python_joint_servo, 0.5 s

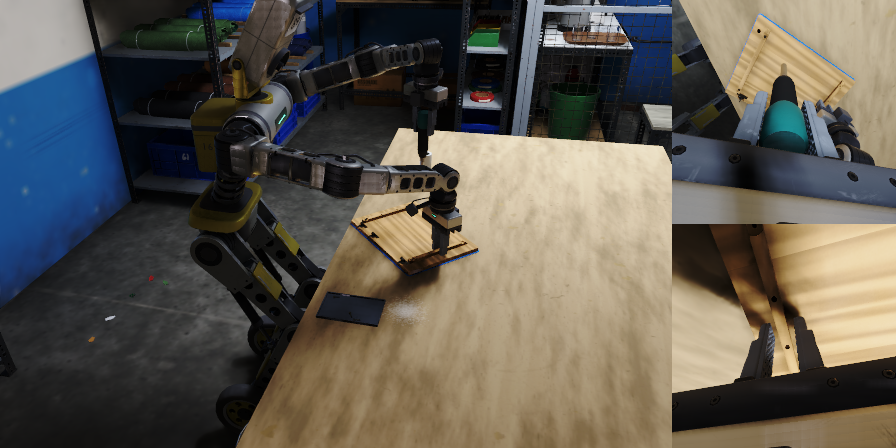R joints 88 21 -104 62 -85 76 3, 562 -148 27, 0 0 -100, -60 80 0, 22. L joints 107 9 -83 63 101 -107 -68, 501 34 291, 0 0 -100, 83 -56 0, 36. Torso joints 329. Base. Camera 542 -1481 888, -16 84 -51, 98 17 -4
right.servo_j([1.528, 0.372, -1.818, 1.073, -1.480, 1.320, 0.049])
right.gripper.move(0.022)
left.servo_j([1.873, 0.164, -1.440, 1.102, 1.762, -1.863, -1.184])
left.gripper.move(0.036)
torso.move(0.329)
base.move(0.000, 0.000, 0.000)

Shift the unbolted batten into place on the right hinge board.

right.servo_j([1.566, 0.385, -1.805, 1.098, -1.466, 1.358, 0.056])
left.servo_j([1.875, 0.164, -1.439, 1.102, 1.763, -1.864, -1.184])
left.gripper.move(0.026)
